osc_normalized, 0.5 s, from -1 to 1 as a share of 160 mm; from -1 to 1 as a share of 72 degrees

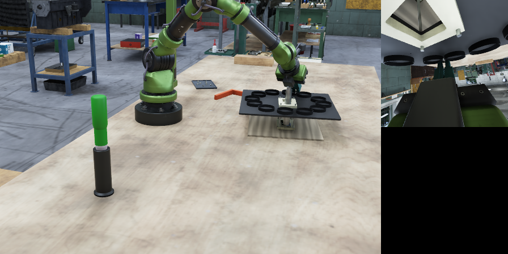R 460 172 116, 17 73 -66, -98 22 0, 6. Camera 563 -1418 504, -28 90 -33, 95 30 1

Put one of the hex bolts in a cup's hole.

[0.007, 0.043, -0.001, 0.000, 0.000, 0.000, 0.99]
